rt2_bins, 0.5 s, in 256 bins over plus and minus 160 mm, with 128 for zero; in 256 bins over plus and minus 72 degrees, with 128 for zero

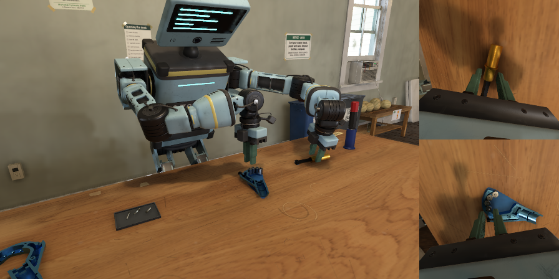R 493 39 825, 0 1 -100, 99 11 0, 18. L 537 322 791, -34 17 -93, 90 -24 -37, 33. Base. Camera 1115 -438 1143, -85 44 -29, 47 88 -5

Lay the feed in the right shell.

0 128 128 128 128 128 128 213 127 129 122 128 128 128 178 128 128 128
